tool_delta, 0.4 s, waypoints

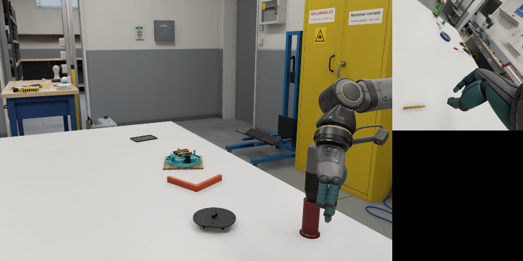R 228 284 565, -2 100 -5, -51 -5 -86, 7, tips 13 25 104, 13 53 105, 6 37 62. Base. Camera 448, 0 23 97, 100 1 0

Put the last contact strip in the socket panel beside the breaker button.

R515502575509498444500t500501500i500500500m500500500 B500500500
